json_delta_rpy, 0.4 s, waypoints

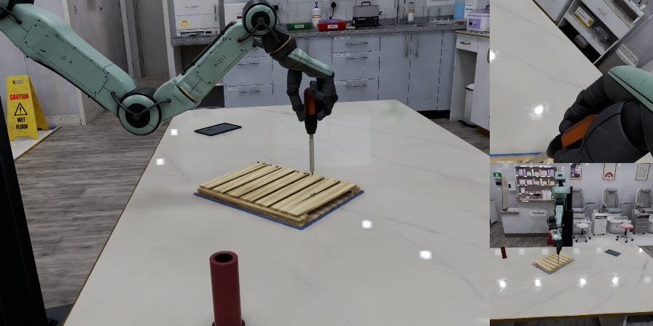R 756 150 182, 2 -1 -100, 87 49 1, 20, tips 20 36 149, 30 73 149, 8 76 149, -14 52 67. Base. Camera 870 -999 445, -23 92 -32, 97 22 -5

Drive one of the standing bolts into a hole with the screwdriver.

{"arm": {"position": {"x": 2.4, "y": -1.5, "z": 0.0}, "rotation": {"roll": -0.9, "pitch": -0.1, "yaw": 0.1}, "grip": 0.04, "thumb": {"thumb_x": 4.7, "thumb_y": 39.2, "thumb_z": -16.1}, "index": {"index_x": -3.1, "index_y": -20.8, "index_z": -8.1}, "middle": {"middle_x": -0.4, "middle_y": -19.5, "middle_z": -9.5}, "ring": {"ring_x": 0.0, "ring_y": 0.1, "ring_z": 0.0}}}
